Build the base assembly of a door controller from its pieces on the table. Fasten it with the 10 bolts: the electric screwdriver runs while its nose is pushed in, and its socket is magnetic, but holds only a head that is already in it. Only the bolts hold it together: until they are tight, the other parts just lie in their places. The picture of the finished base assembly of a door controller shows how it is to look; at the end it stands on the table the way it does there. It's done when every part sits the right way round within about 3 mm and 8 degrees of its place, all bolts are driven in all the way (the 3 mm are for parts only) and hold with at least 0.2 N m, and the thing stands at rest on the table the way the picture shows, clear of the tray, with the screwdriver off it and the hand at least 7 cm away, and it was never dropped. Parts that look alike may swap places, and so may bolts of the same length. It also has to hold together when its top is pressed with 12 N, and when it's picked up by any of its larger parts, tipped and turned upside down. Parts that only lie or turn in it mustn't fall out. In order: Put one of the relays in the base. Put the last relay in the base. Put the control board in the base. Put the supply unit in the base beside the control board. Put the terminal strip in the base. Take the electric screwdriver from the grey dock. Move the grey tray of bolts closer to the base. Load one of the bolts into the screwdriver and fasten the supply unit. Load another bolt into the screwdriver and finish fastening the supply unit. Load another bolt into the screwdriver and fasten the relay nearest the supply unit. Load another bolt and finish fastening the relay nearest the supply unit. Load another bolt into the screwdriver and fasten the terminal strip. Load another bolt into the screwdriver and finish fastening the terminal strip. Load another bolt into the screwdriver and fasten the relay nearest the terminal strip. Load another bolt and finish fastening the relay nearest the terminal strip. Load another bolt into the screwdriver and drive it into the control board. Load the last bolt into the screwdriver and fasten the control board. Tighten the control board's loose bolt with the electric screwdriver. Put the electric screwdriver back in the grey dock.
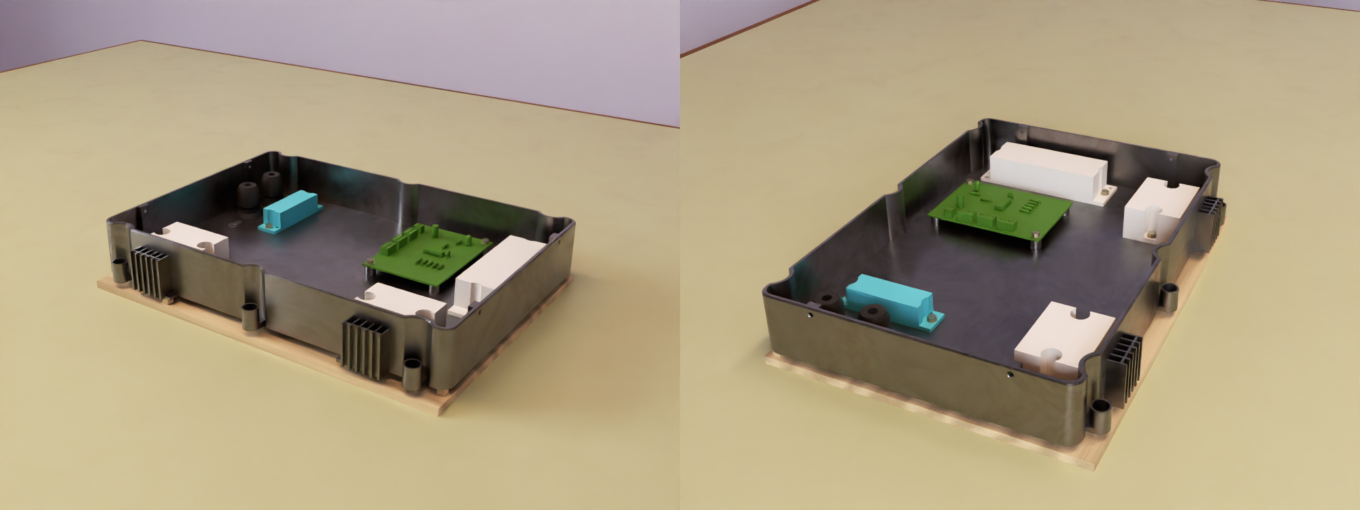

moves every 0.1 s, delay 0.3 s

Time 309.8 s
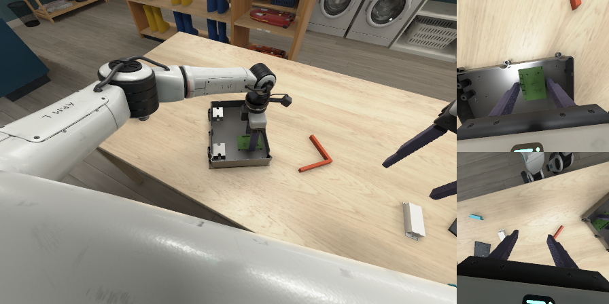C557 R594582284500600500438500579100e634523221 L522632348501600499506499400075e455548316

R526524495500517500500 L472471490499510500500
R525523496500517499500 L463477486499514500500
R525523495500517499500 L457481485499516500500
R526523494500517500500 L454482484499516501500
R525522494501516500500 L453483484499517501500
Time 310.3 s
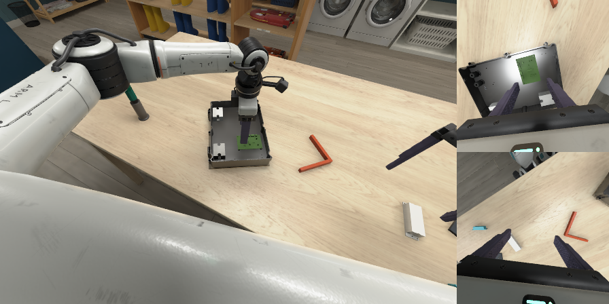C557 R607594282499600499464500593117e635528213 L509616344501600500491500400075e438540319

R524521495501516499500 L453483484499518501500
R525521496500517499500 L452483484499517501500
R526521496500517500500 L452483484499517501500
R526522496500517500500 L453481484499517501500
R526522496500516500500 L453480483499517501500
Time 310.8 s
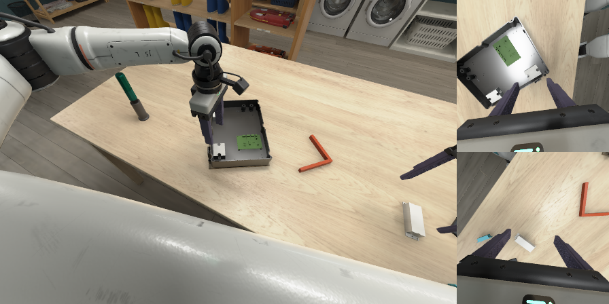C557 R621606280500600500496500600117e635532206 L484606335501600500460500408075e412534314

R526522496500516499500 L452480483499518501500
R526522495501517499500 L452481483499517500500
R523520495501515499500 L457484485499515501500
R519517496500512500500 L464487487499513501500
R514512499500509500500 L475491491499510501500
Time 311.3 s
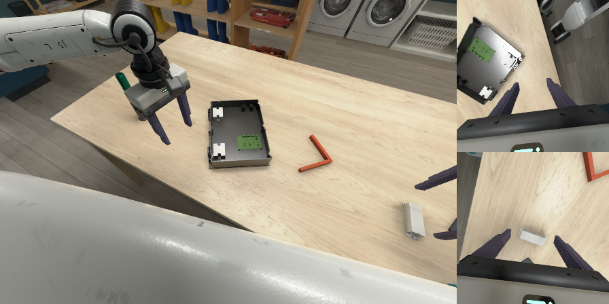C557 R635619277499600500528500596117e634533204 L457596326501600500432501426075e388531298

R509507500500506499500 L484494494499506501500
R504503500
R501501500 L498500499
L500500500500500500500
hold
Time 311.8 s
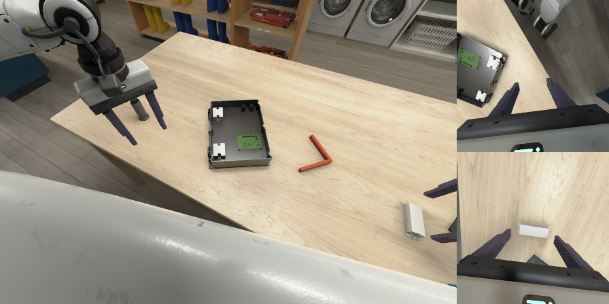C557 R642624276500600500542500591117e635534205 L445591322500600500422500438075e379530289

hold
hold
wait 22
R500503500
R500508500500500500485
R501514500
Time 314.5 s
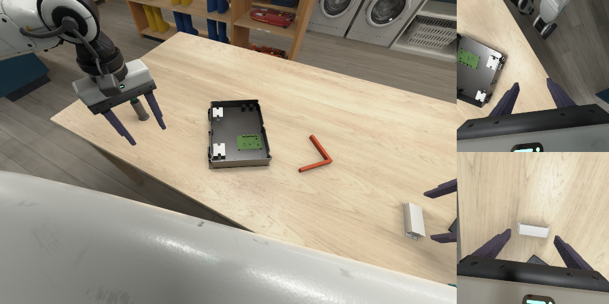C557 R642624276500600500542500591117e635534205 L445591322500600500422500438075e379530289

R501520501
R500522501
R500521501
R500516500
R499512500
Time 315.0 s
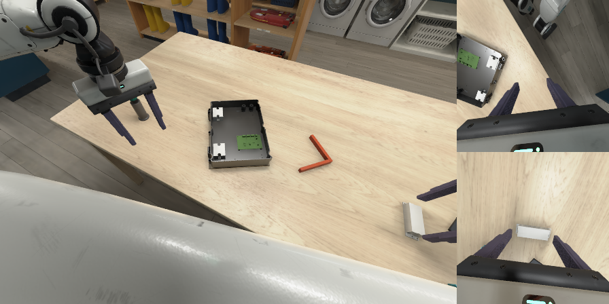C557 R642633277500600500542501591102e635535208 L445591322500600500422500438075e379530289

R500508501
R501505500
R500503500
R500501500
hold
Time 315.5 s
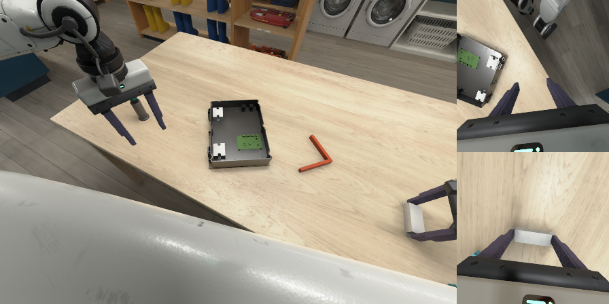C557 R642639277500600500542500591102e635537211 L445591322500600500422500438075e379530289

R500500500500500501460
R500500500500500501460
R500500500500500500460
hold
hold
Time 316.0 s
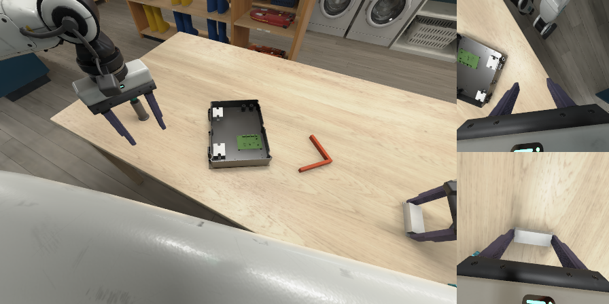C557 R642639277499600500542501591102e635537211 L445591322500600500422500438075e379530289

R500500500500500500490
R500500500500500500490
R500500500500500500490
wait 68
R500495500
R500489500
R497482502500501500500
R492476503500502500500
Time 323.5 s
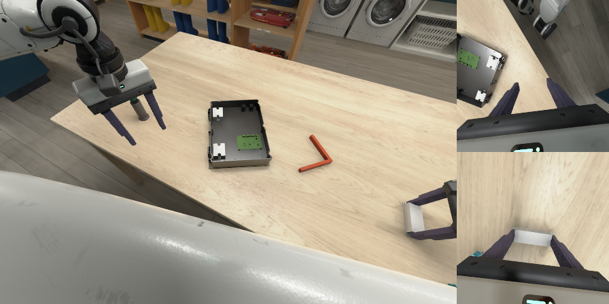C557 R642639277499600500542501591093e635537211 L445591322500600500422500438075e379530289

R483475507500504500500
R473478510500506500500e500494504
R464485515500509500500
R459493518499511500500
R455497520500511501500e500499526
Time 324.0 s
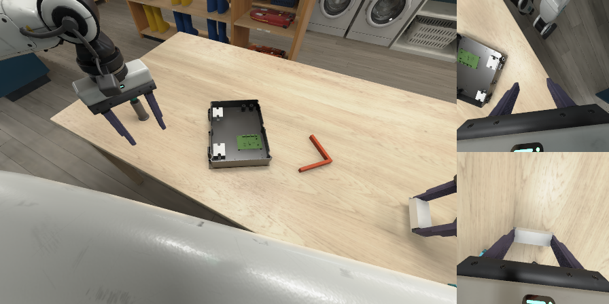C557 R637628279500600500546500589093e635534209 L445591322500600500422500438075e379530289

R454497520500511501500
R453497521500512500500
R452499521500512500500e494499536
R452500521500512501500
R452500521501512501500
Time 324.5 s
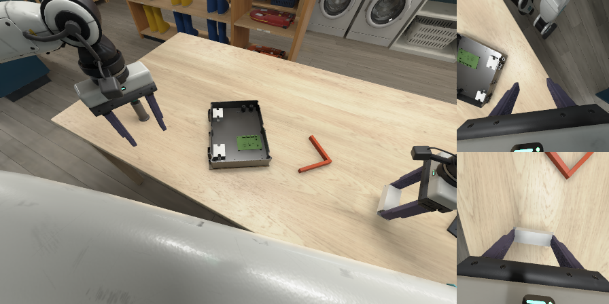C557 R613625289500600500563500577093e634535223 L445592322500600500422500438075e379530289

R452501521501511500500e487501539
R452500521500511500500
R452499521500512501500
R452500520500512501500e478502539
R452500520501512500500 L500500500
